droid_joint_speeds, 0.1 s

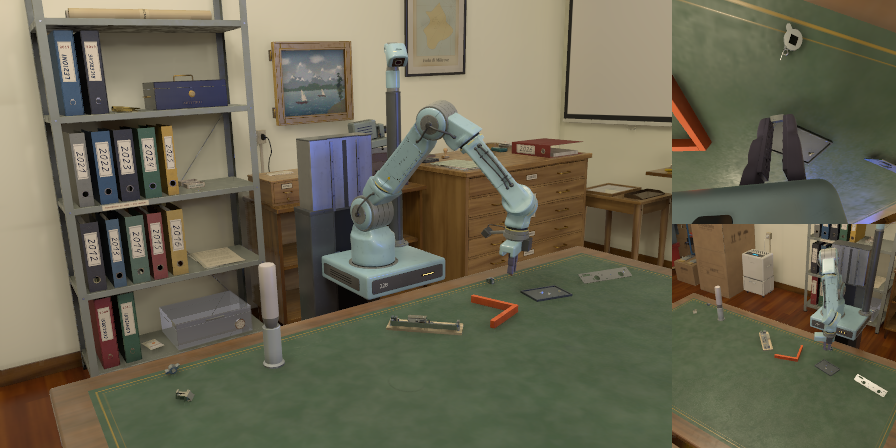R joints -9 37 18 107 -29 50 -5, 510 174 66, -7 -3 -100, -45 90 0, 12. Torso joints 430. Base. Camera 1629 -1066 608, -84 49 -24, 52 86 -4

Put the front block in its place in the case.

[0.26, 0.21, -0.13, -0.39, -0.31, 0.89, -0.87, 0.89, 0.000, 0.000, 0.000, 0.00]
